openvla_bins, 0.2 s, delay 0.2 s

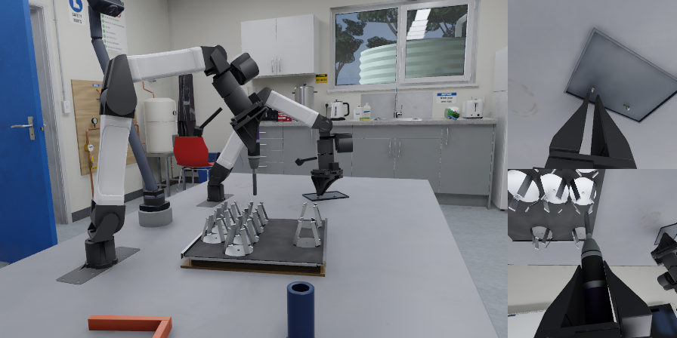R -10 -56 998, 57 79 19, -11 -16 98, 33. L 241 87 1376, 8 99 8, 85 -11 51, 11. Camera 344, -3 -99 -16

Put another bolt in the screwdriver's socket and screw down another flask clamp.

128 128 128 128 128 128 78 128 129 128 128 128 128 38
